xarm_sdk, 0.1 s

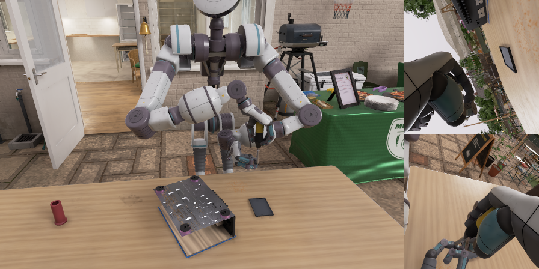R 451 128 259, -2 -1 -100, 58 82 -2, 23, tips 20 34 152, 34 76 154, 8 80 153. L 459 134 130, 57 81 -15, -82 55 -15, 0, tips 24 -51 133, 28 -66 135, 9 -55 86. Base. Camera 1485 -258 782, -90 11 -42, 13 99 -1
right.set_servo_cartesian([451.4, 127.9, 259.3, -179.0, -0.7, 144.8])
right.set_gripper_position(167)
right.move_thumb(20.3, 34.3, 152.4)
right.move_index(34.0, 76.2, 154.0)
right.move_middle(8.0, 80.0, 153.3)
left.set_servo_cartesian([459.2, 133.7, 130.3, -133.3, 77.8, -77.9])
left.set_gripper_position(0)
left.move_thumb(23.9, -50.6, 133.4)
left.move_index(27.8, -65.8, 135.5)
left.move_middle(8.7, -54.6, 85.7)
base.move(0.0, 0.0, 0.0)

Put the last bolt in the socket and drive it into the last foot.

right.set_servo_cartesian([451.0, 127.9, 272.4, -179.0, -0.7, 144.8])
right.set_gripper_position(61)
right.move_thumb(22.8, 66.2, 140.5)
right.move_index(31.1, 64.2, 150.0)
right.move_middle(7.8, 63.1, 145.5)
left.set_servo_cartesian([459.0, 133.7, 130.1, -133.5, 77.8, -78.1])
left.move_thumb(24.0, -52.2, 132.7)
left.move_index(28.5, -62.9, 133.5)
left.move_middle(8.7, -54.6, 85.9)
base.move(0.0, 0.2, 0.0)
